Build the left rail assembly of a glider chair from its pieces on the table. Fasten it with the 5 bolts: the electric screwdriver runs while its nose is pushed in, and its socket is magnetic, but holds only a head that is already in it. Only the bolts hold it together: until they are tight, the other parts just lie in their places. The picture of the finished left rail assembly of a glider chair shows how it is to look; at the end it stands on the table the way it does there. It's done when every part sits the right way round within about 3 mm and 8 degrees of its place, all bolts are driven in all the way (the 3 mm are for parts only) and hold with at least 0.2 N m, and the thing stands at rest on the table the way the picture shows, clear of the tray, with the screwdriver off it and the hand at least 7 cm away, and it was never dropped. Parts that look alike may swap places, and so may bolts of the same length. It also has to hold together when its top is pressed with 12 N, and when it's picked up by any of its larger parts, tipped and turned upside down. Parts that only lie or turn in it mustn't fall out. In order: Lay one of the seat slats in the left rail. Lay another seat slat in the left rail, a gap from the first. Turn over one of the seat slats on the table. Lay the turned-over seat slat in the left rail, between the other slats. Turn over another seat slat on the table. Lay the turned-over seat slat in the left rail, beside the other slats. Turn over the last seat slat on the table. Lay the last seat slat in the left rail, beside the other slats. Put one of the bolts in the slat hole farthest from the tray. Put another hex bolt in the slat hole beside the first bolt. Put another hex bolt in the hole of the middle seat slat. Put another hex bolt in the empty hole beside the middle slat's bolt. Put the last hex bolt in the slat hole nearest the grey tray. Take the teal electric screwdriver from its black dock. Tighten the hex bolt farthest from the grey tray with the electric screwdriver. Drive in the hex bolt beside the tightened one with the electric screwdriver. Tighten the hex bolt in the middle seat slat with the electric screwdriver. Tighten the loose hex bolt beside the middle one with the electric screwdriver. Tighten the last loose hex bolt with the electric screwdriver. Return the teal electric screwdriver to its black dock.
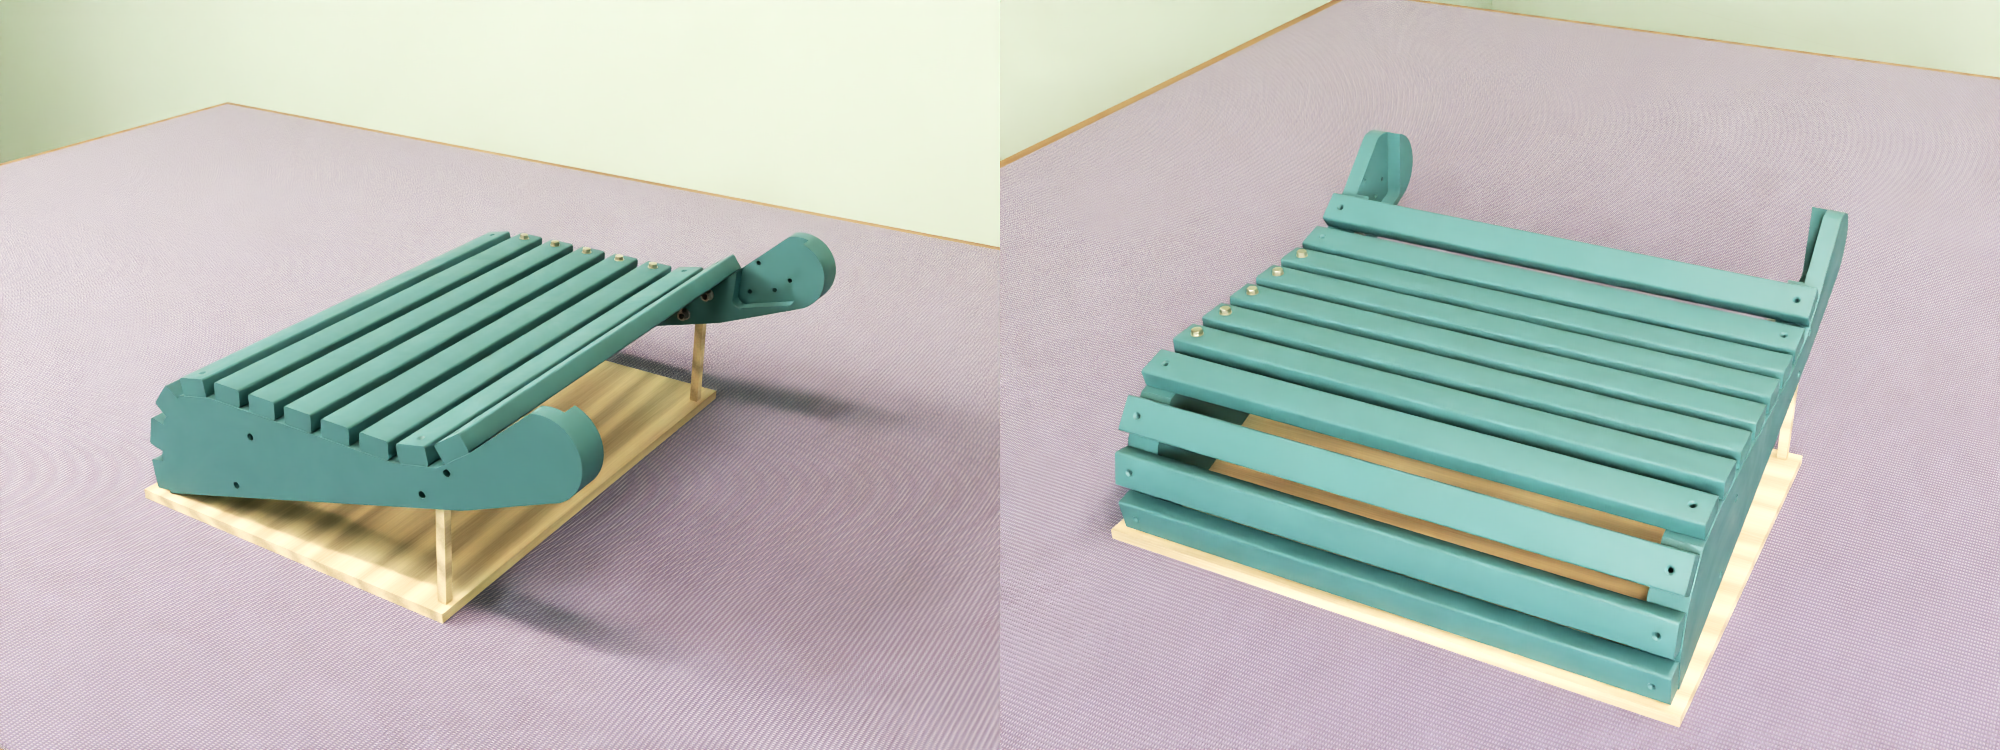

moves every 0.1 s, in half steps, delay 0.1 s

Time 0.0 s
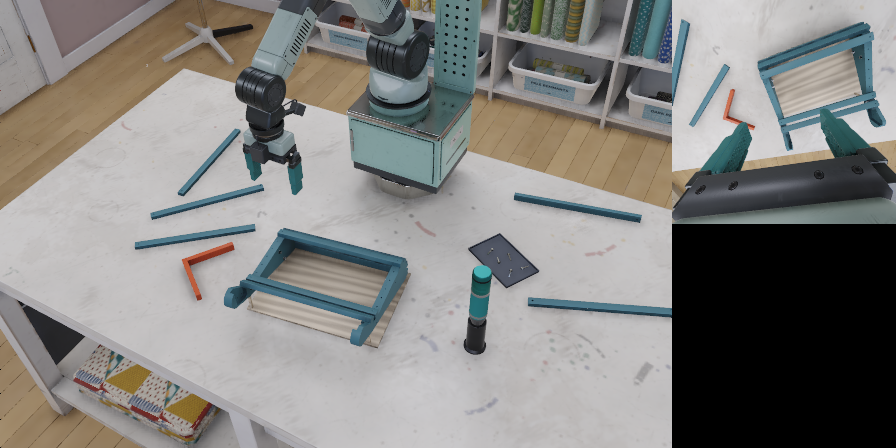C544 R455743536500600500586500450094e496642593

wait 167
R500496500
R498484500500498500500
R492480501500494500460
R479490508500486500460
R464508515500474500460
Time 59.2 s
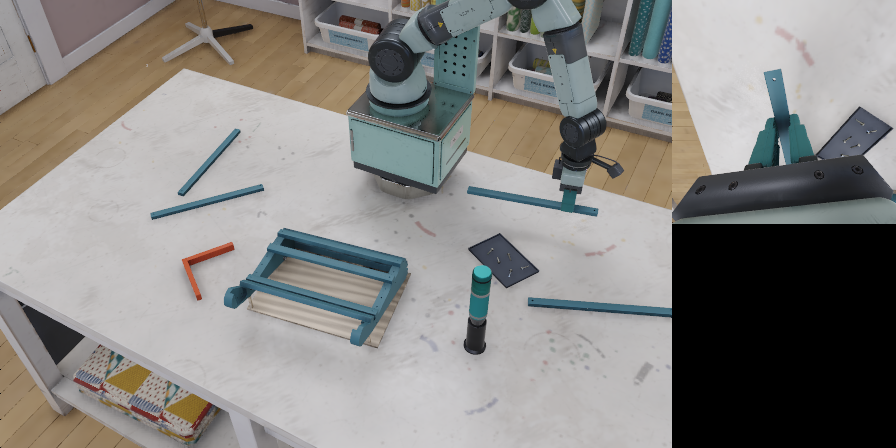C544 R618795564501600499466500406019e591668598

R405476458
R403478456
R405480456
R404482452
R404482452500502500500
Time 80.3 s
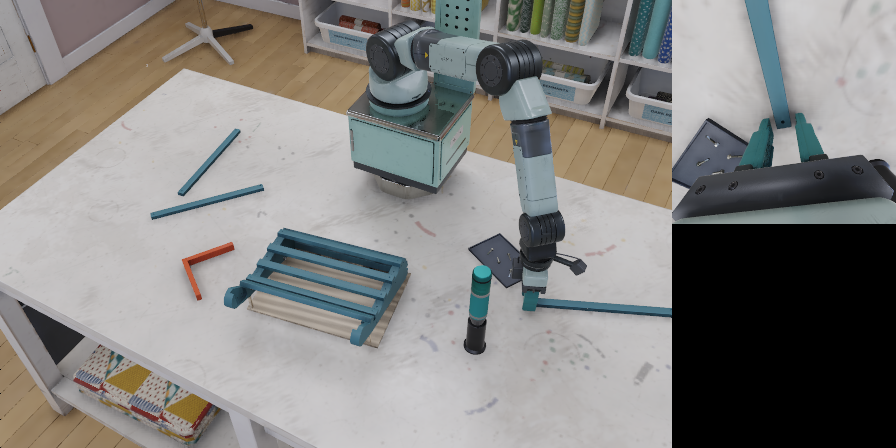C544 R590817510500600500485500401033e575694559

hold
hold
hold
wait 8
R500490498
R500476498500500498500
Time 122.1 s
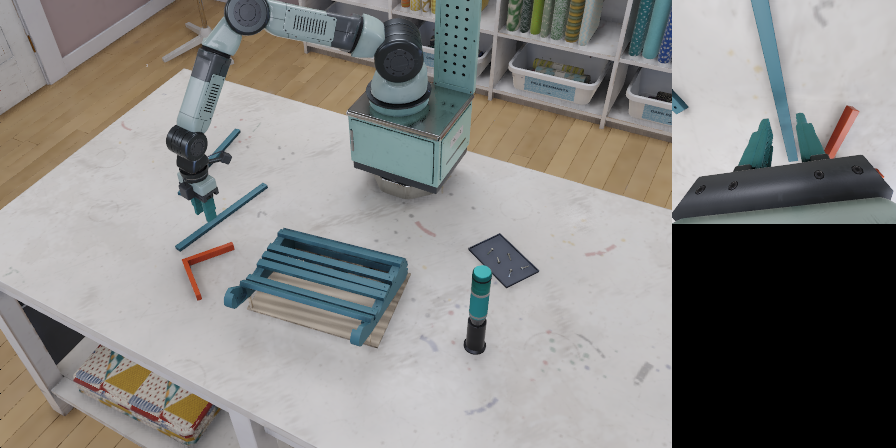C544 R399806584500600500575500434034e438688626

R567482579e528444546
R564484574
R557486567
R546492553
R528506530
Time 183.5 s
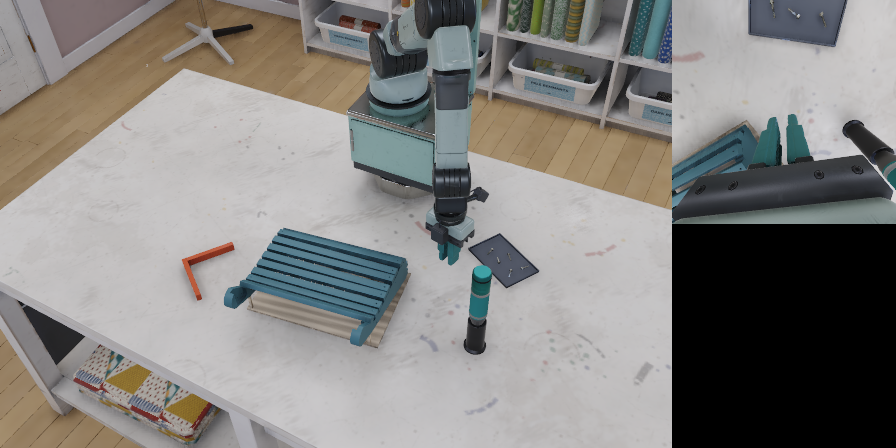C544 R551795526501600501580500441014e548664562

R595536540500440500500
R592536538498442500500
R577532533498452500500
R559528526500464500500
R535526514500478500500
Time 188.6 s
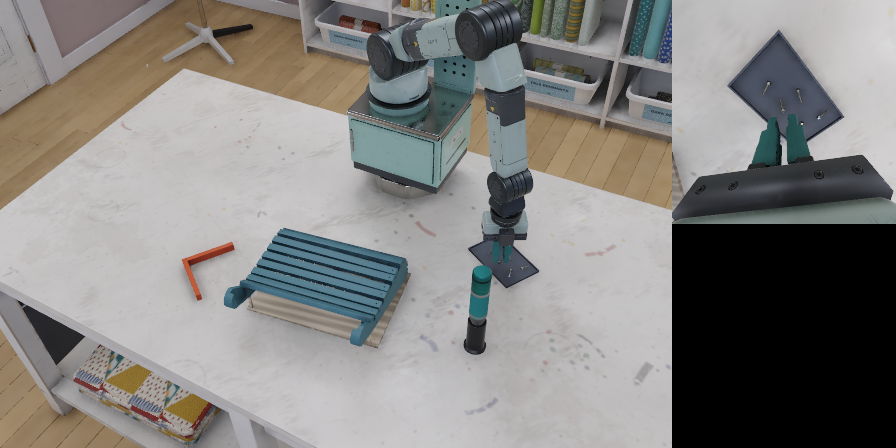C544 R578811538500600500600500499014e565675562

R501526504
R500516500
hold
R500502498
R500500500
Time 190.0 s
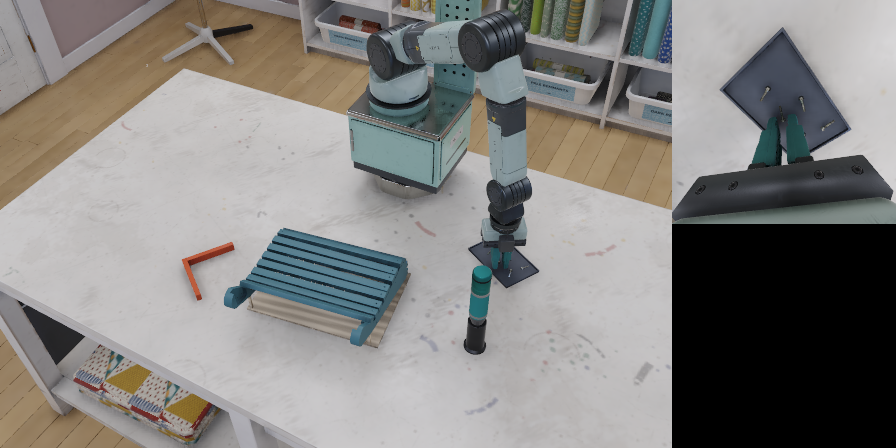C544 R578816539500600501600500501014e566679560

R500504500
R500504500
R500504500
R500504500
R500500500
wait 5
R500500500500500500497
hold
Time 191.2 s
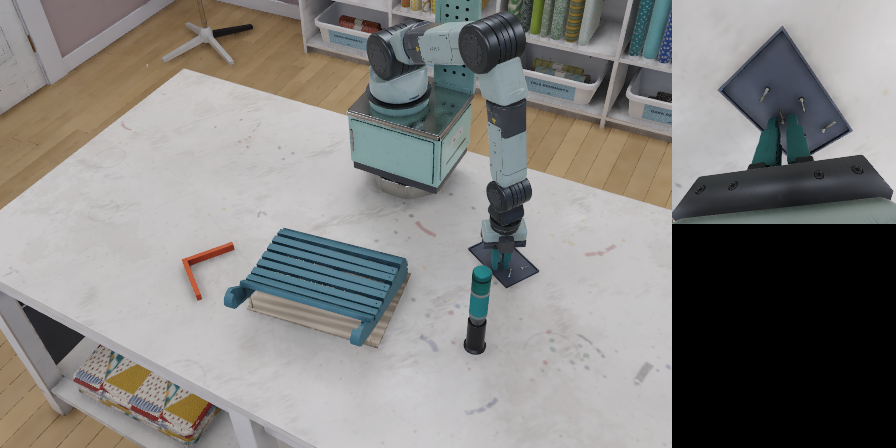C544 R578817539500600501600500501014e566680560

hold
R500500500500500500497
hold
hold
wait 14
R500496500
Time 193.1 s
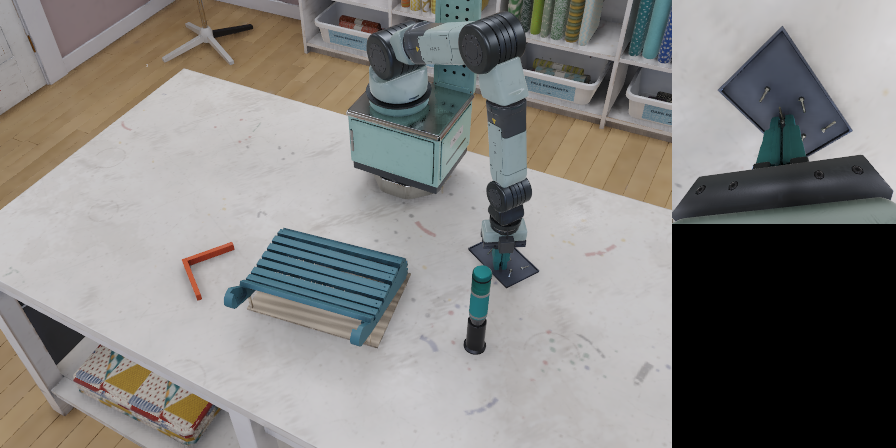C544 R578817539500600501600500501007e566680560

R496484501500502500500
R487470498500506500500
R468462491500518500500
R447456487500532500500
R425452481500544500500
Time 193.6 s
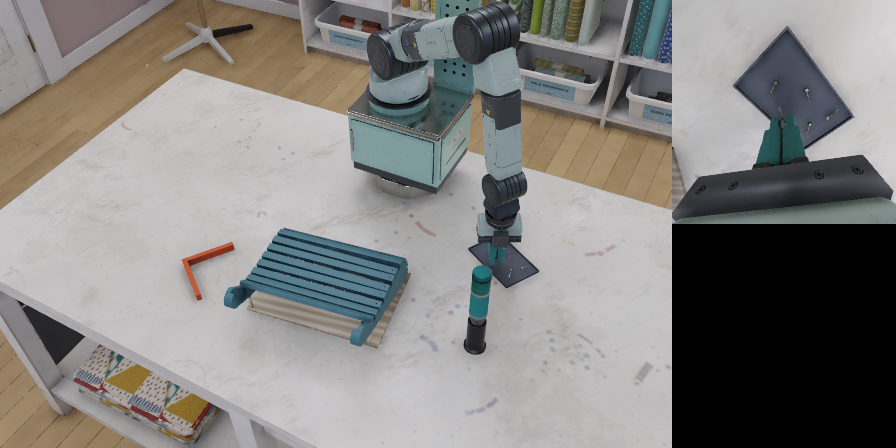C544 R572809537500600500599500488007e561673561

R413448477500550500500
R404446476500556500500
R402446477500558500500
R400450477500558500500
R398458476500558500500
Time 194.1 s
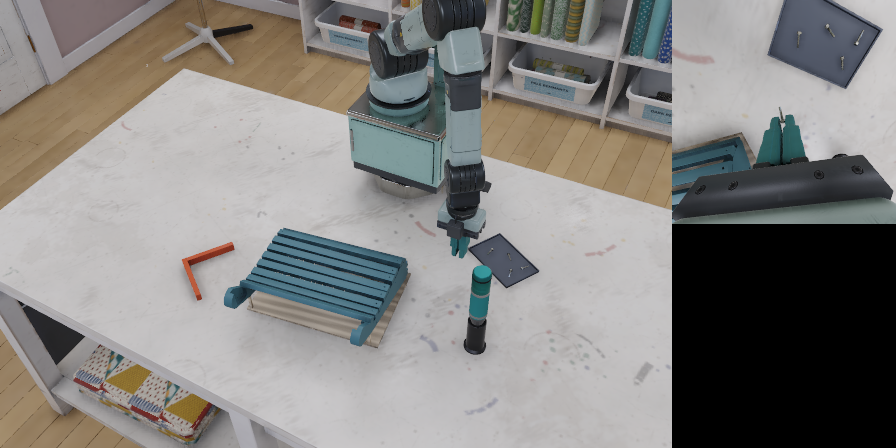C544 R548796531501600500582499443007e544662563

R396466476502558500500
R392470475502560500500
R394472476500562502500
R396476476500562502500
R396482476500562500500
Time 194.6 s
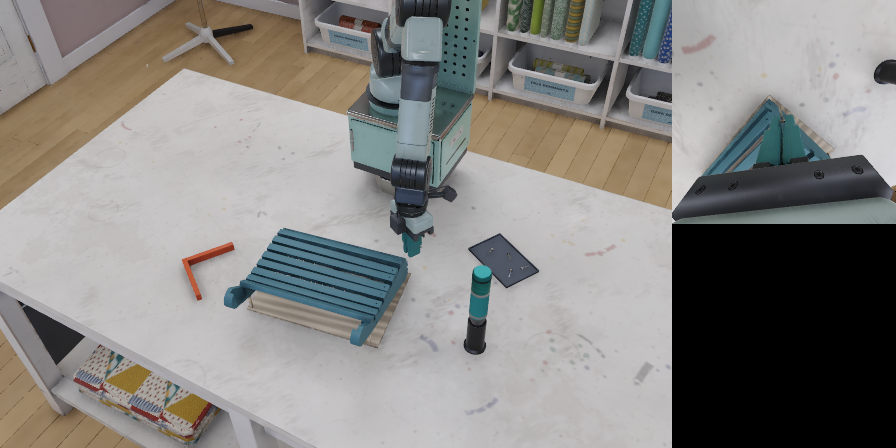C544 R523788525501600500545500411007e533658564

R392490475500562500500
R388498473500562500500
R390504473500562502500
R392508475498562502500
R402512477498556500500
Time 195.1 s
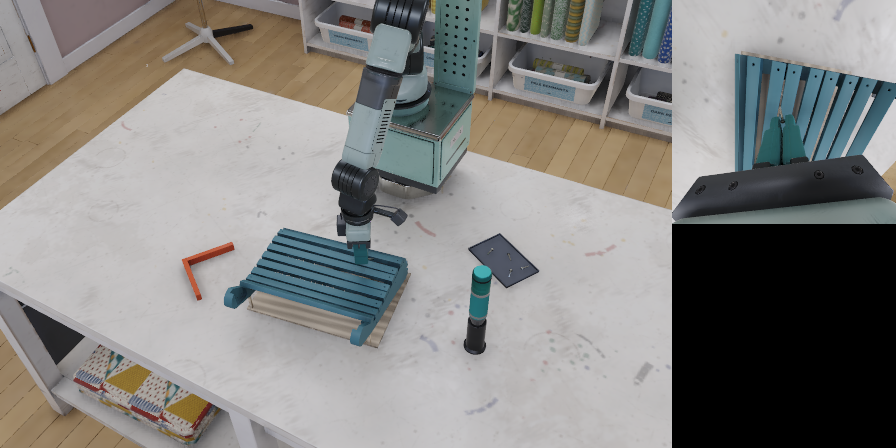C544 R492787518500600500485500401007e520663559

R423514481500544500500
R445518486500532500500
R470522493500516502500
R487522498498506502500
hold
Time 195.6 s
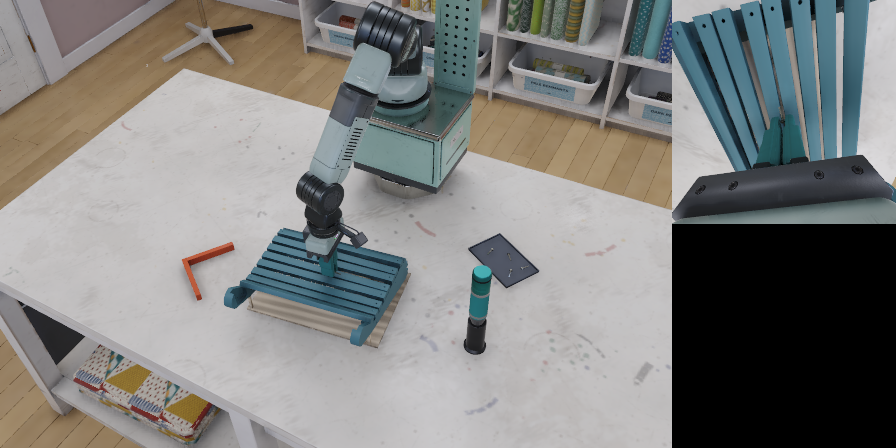C544 R479792515500600500461500408007e514670554

R500504500
R500500500500500500500
R500500500
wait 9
R502502500
R502504500
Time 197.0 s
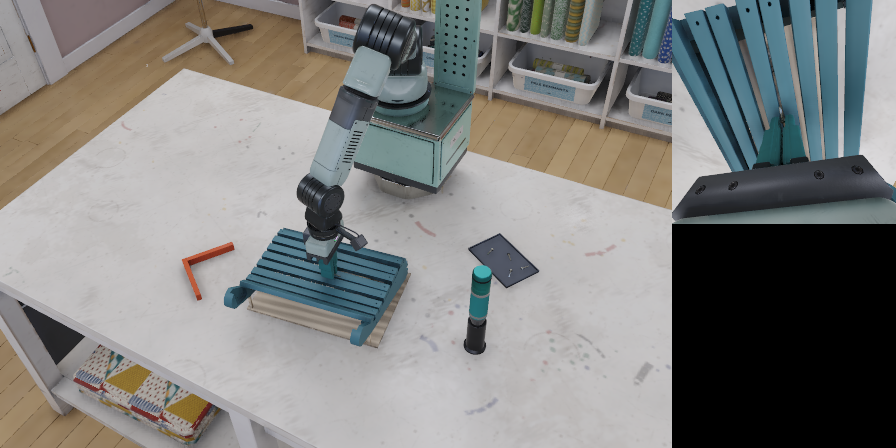C544 R479792515500600499461499408007e514670554

R502506500
R500506500
hold
R500502500
R500502500
R500504500
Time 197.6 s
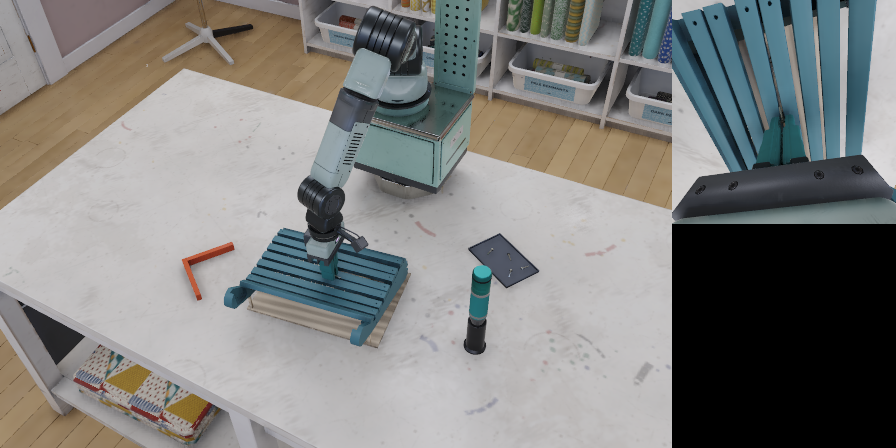C544 R480794515500600499461499408007e514671553

hold
R500502500
R500500500
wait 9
R498498500
R498498500500500500506
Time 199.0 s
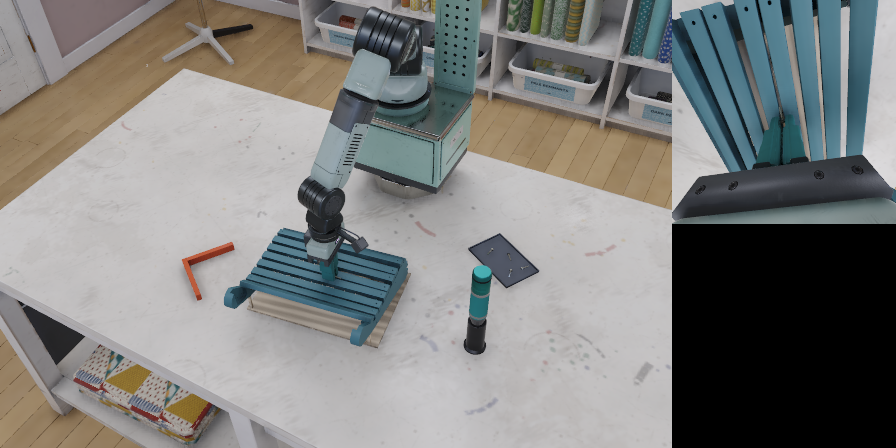C544 R480794515500600499461499408007e514671553

hold
hold
hold
hold
hold
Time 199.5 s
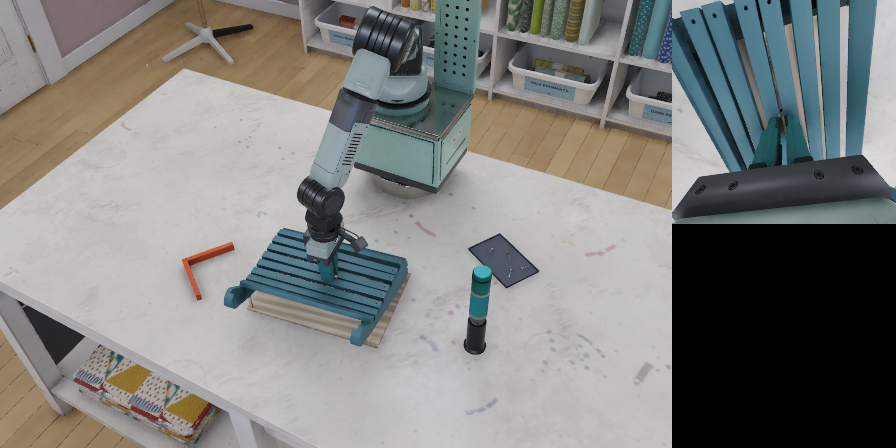C544 R479794515500600499461499408013e514671553

hold
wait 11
R502500500
R504500499
R506500497
R506500497
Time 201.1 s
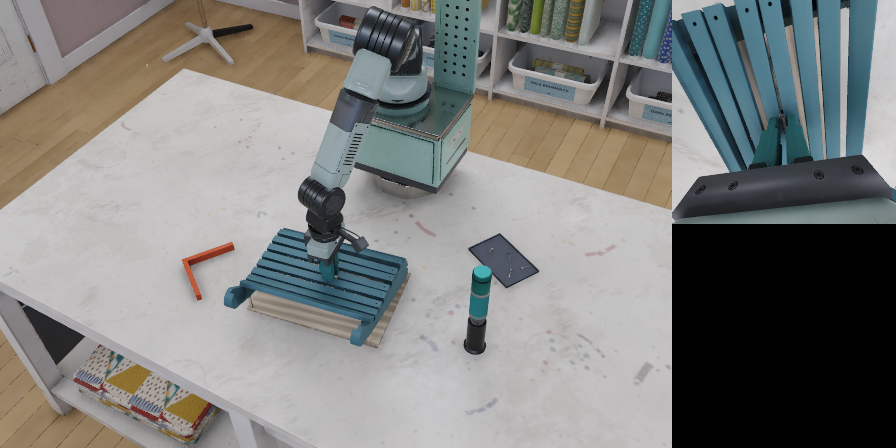C544 R480794515500600499461499408013e514671553

R506500499
R504500499
R502500500500500500487
hold
hold
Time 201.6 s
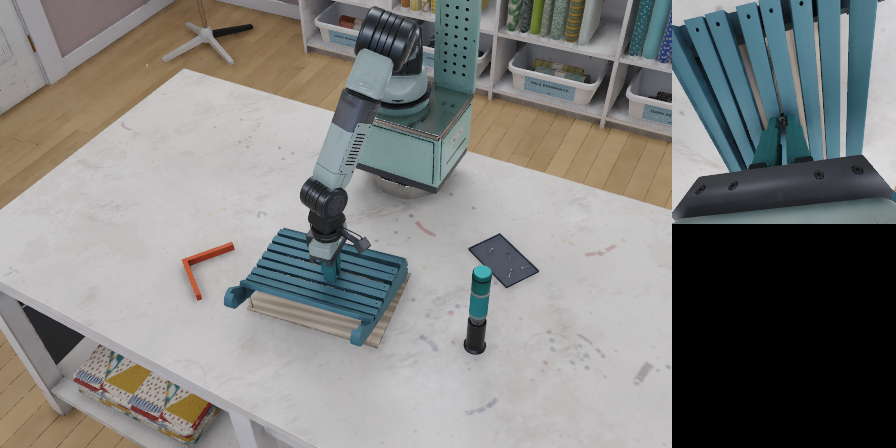C544 R481794515500600499461499408006e515671553

hold
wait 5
Re491498504
hold
hold
hold
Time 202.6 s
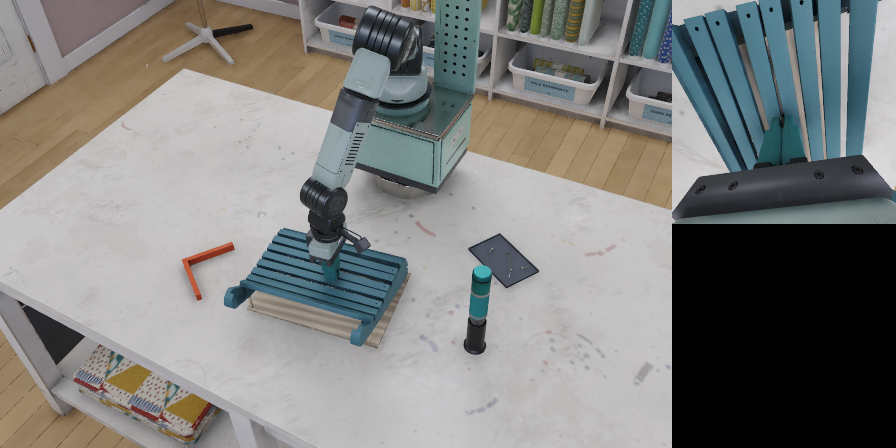C544 R481794515500600499461499408006e514671554

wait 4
R500498500
R500492500
R500480500
R500466498
R505460493
R523470480
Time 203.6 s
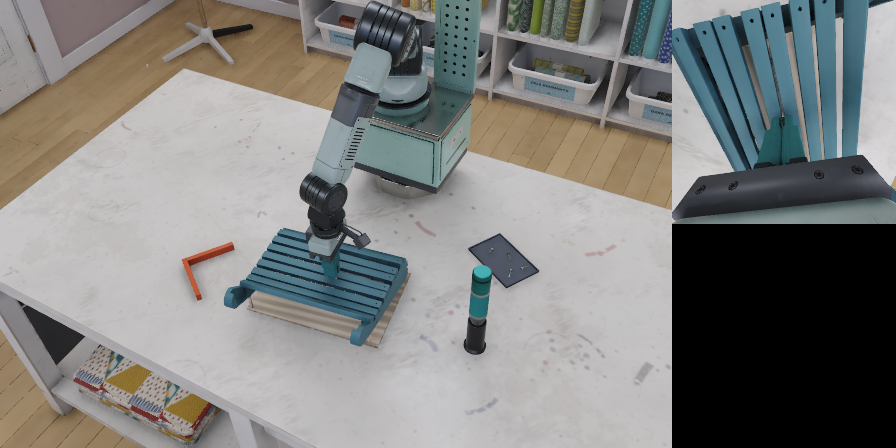C544 R481789514500600499461499408006e515667556

R542488464
R563498444
R574500434
R575498432
R561502444
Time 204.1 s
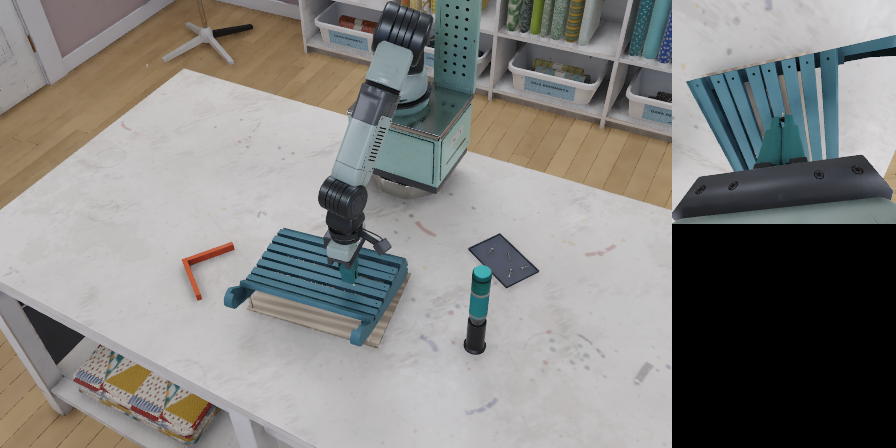C544 R493786504500600500461500408006e524670554

R542506462
R521510482
hold
R504504497
hold
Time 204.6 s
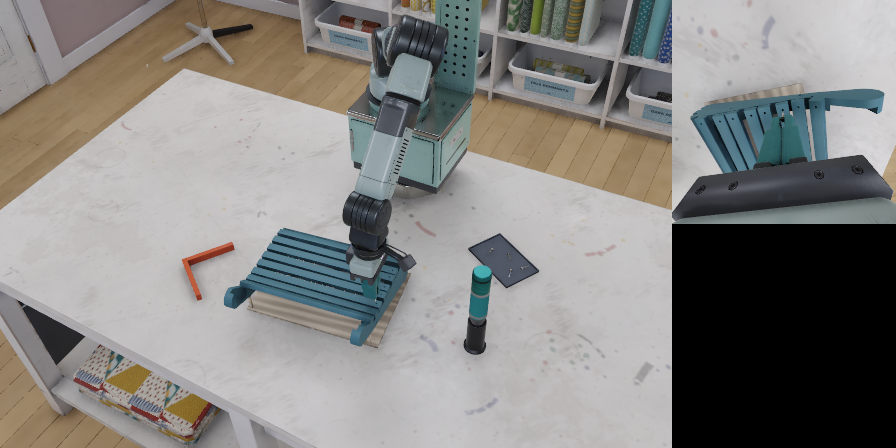C544 R503787495500600499461499408006e530675551

R500500500
hold
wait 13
R502502500502500500500
R502506500504500497500
R502508500506500497500
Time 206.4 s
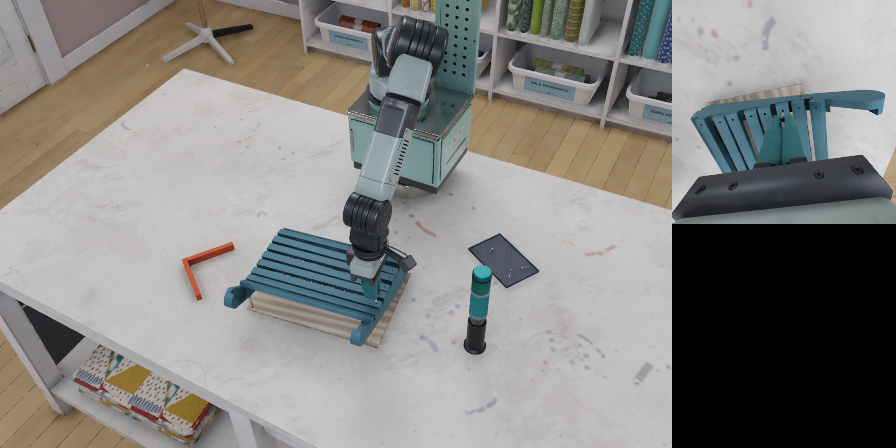C544 R503788495501600501461501408006e529676550

R500508500
R500506500
R500504500
R500504500
R500504500
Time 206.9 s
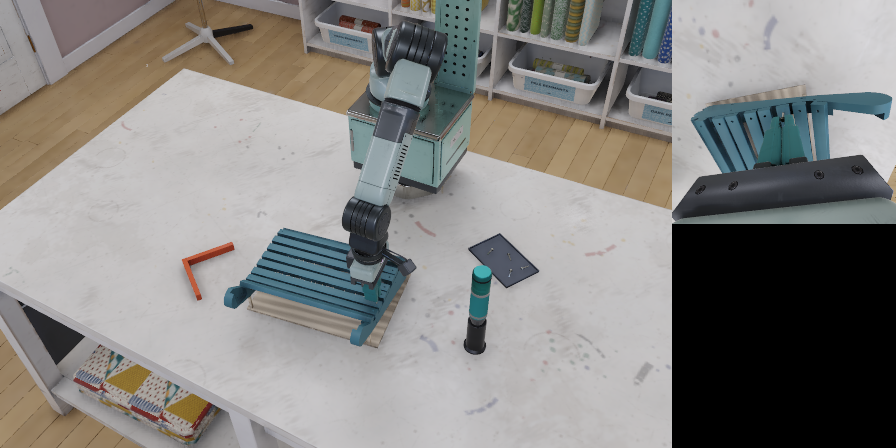C544 R503789495501600502461503408006e529677549

R500506500
R500506500
R500508500
R500506500
R500506500
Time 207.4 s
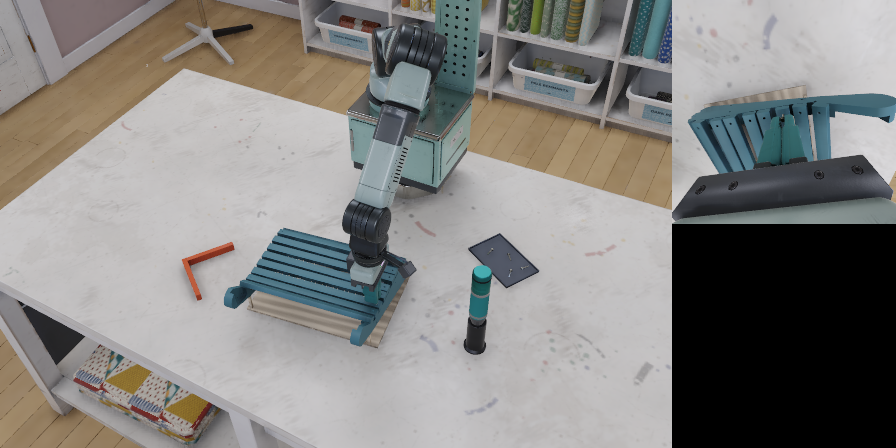C544 R503791495501600502461503408006e529678549

R500506500
hold
R500504500
hold
hold
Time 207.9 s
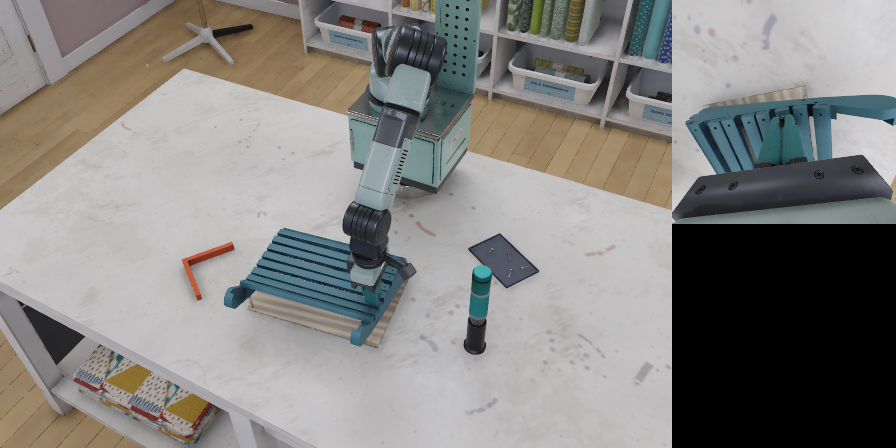C544 R503792495501600502461503408006e529679548

hold
hold
Re486496500
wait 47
R500500500500500500514
R500500500500500500506
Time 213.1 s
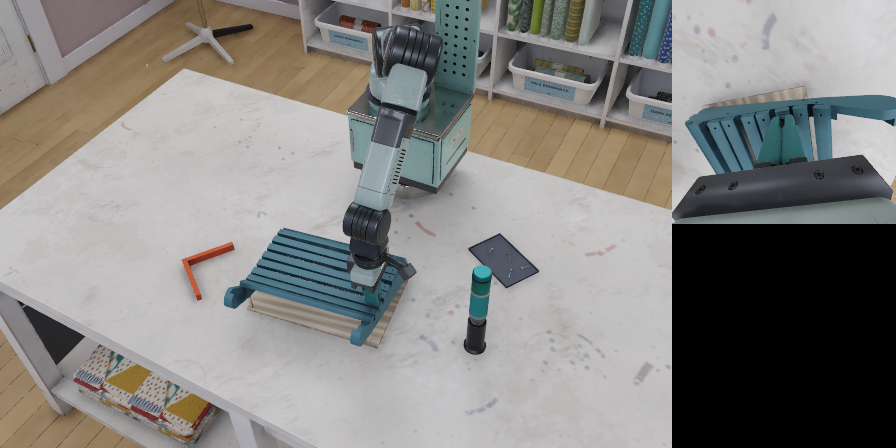C544 R503792495501600502461503408006e527678549

hold
hold
hold
hold
R500498500
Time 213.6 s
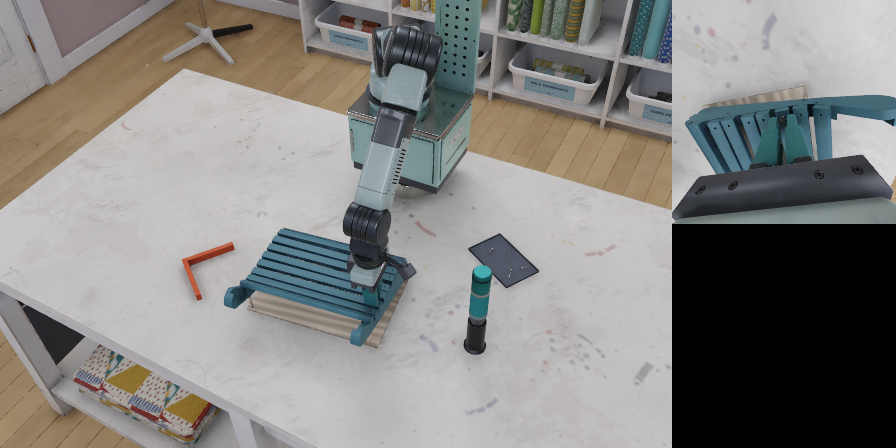C544 R503792495501600502461503408012e527678549

R500488500
R500476500500500500505
R511476506500496500500
R529484513500490500500
R555494525500482500497
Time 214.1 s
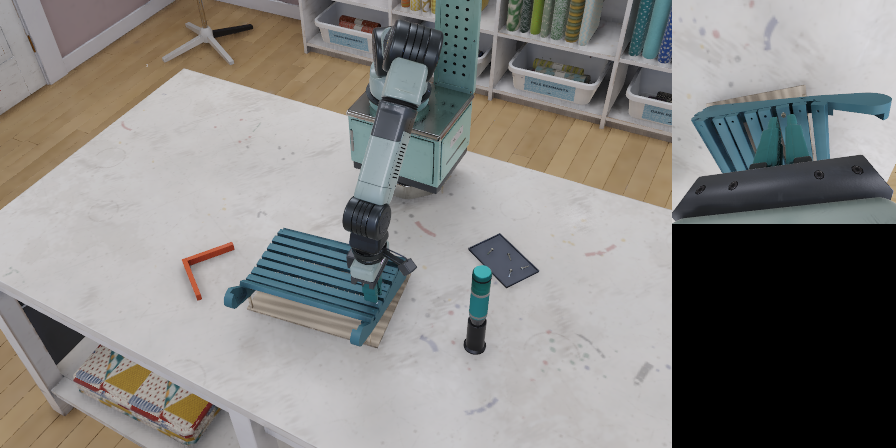C544 R505788496501600502463503407017e529675551

R577498535500474500500
R593504542500470500500
R597504544498468500500
R603508545500466500500
R601512545500466500500
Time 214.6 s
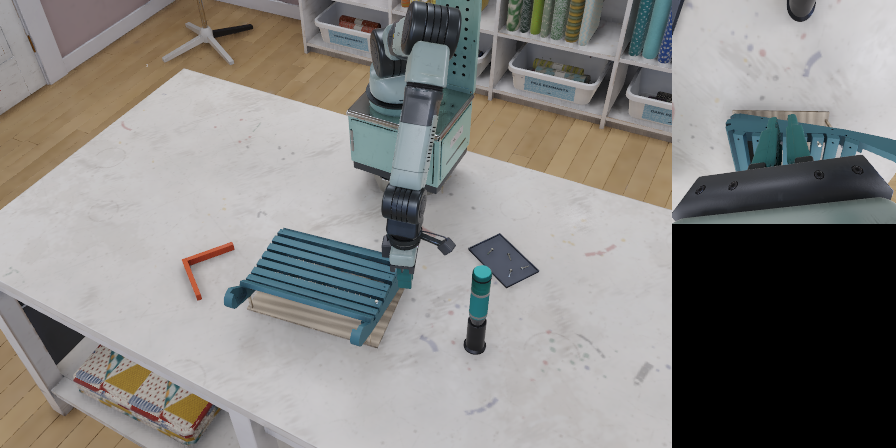C544 R526788505501600501487501401013e540668557

R602518547500466500500
R600520547498468500500
R604520546498468500500
R599522543500468500500
R599526543500468500500
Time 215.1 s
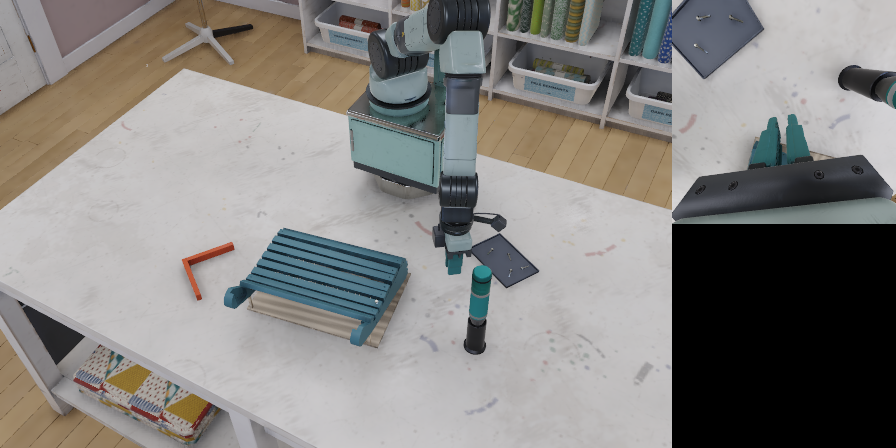C544 R553793517500600500516500401013e554666563

R598530546500468500500
R595532544500468498500
R597536542500468498500
R588534537498472498500
R573532534498476500500
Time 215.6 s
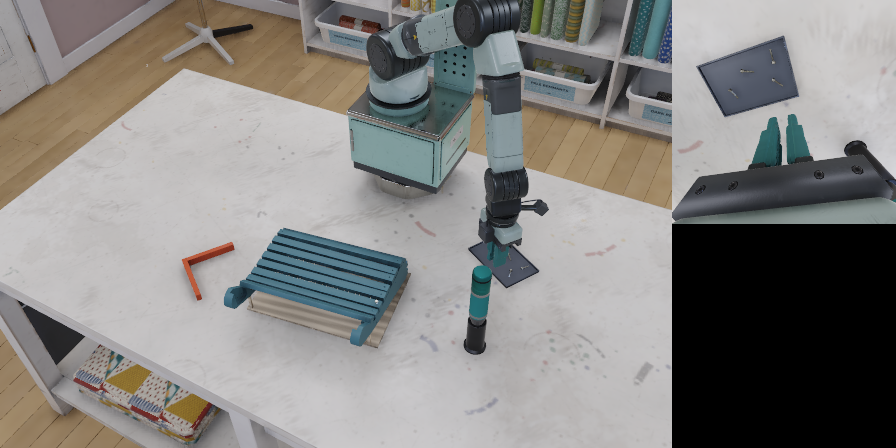C544 R578801528500600500544500410013e568672567

R551530523500484500500
R524526510500492500500
R509516503
hold
R500500500500500498500
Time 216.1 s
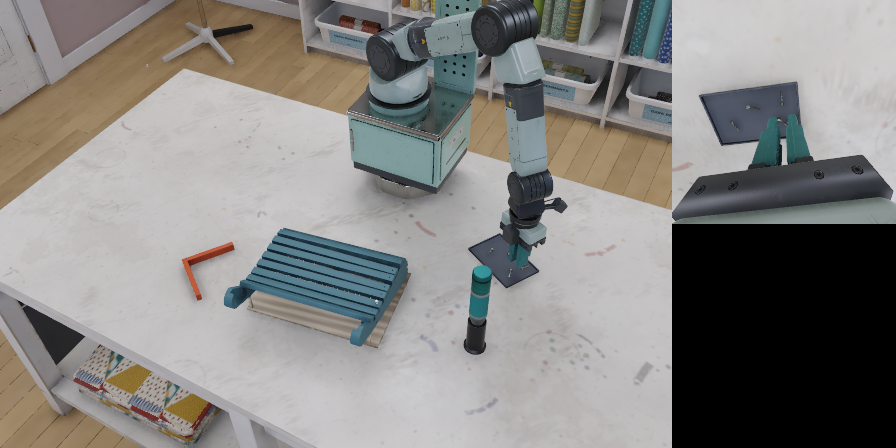C544 R587808533500600500553500415013e573676567

hold
hold
hold
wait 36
R502504502
R511514506500504500500
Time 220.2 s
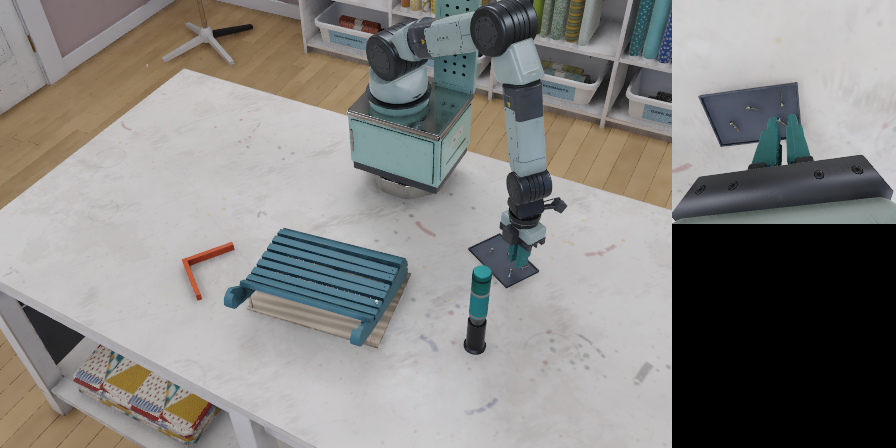C544 R587808533501600500553499415013e573676567

R516524509500508500500
R514530510500508500500
R511532506500506500500
R507524503
R502516500
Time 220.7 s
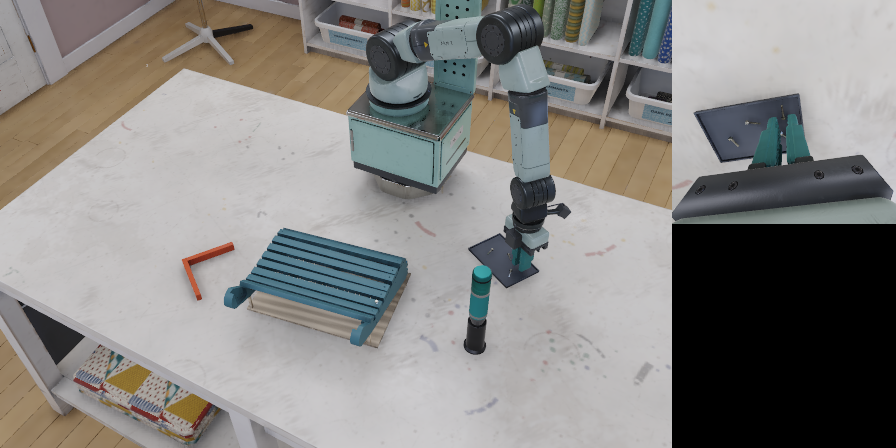C544 R590814534501600500549499413013e576682566

R500510500
R500506500
R500504500
R500504500
hold
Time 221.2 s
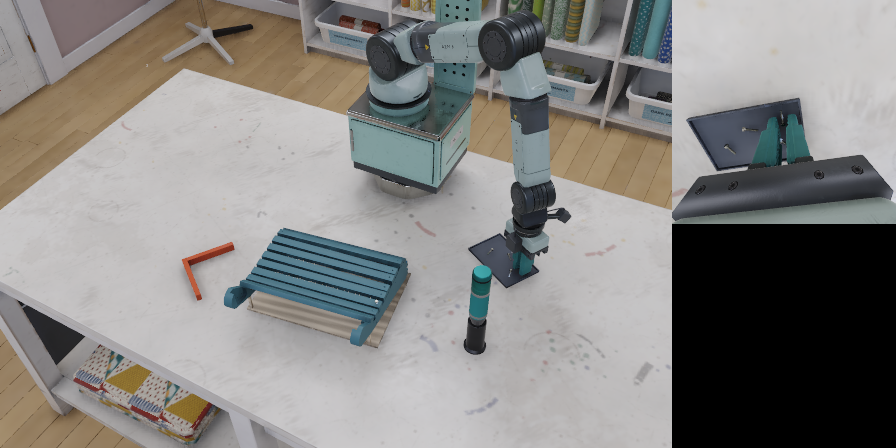C544 R590816534501600500548499413013e577683565

R500502500500500500497
hold
hold
R500500498500500500497
R500500500
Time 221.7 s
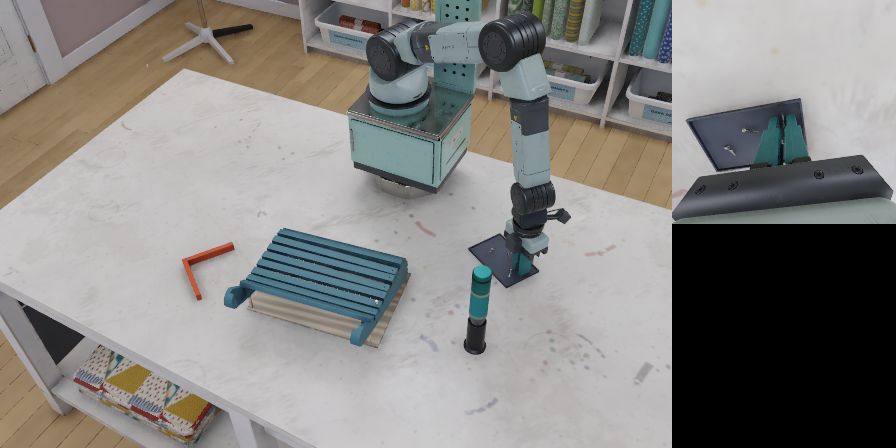C544 R590817534501600500548499412010e577683565

R500500500500500500497
hold
hold
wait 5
Re509500506
hold
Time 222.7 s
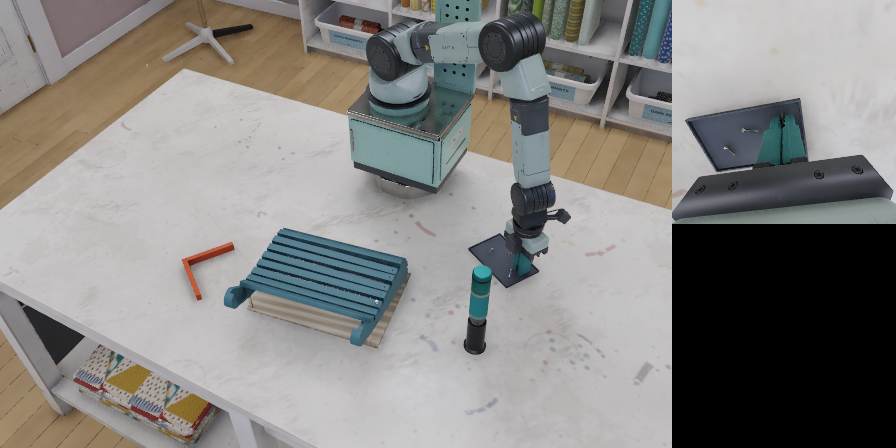C544 R590817534501600500548499412006e577683565

hold
hold
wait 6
R500496500
R498484498
R485470497500502500500
